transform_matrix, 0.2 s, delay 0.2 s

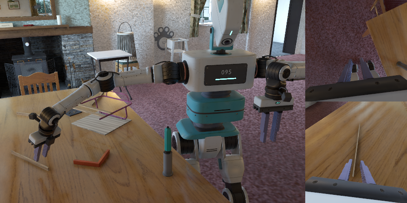R 132 -868 821, -31 -35 -88, -74 67 0, 32. L 450 51 989, 0 0 -100, 0 -100 0, 30. Base. Camera 1271 -509 1477, -93 14 -35, 15 99 -2
right matrix: -0.591 -0.744 -0.311 0.132 -0.657 0.668 -0.350 -0.868 0.468 -0.002 -0.884 0.821; gripper: 0.032
left matrix: 1.000 0.001 0.000 0.450 0.001 -1.000 -0.003 0.051 0.000 0.003 -1.000 0.989; gripper: 0.030
base: 0.000 0.000 0.000

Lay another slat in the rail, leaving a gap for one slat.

right matrix: -0.586 -0.748 -0.311 0.136 -0.660 0.664 -0.352 -0.868 0.470 -0.001 -0.883 0.788; gripper: 0.024
left matrix: 1.000 0.001 0.000 0.451 0.001 -1.000 -0.003 0.051 0.000 0.003 -1.000 0.989
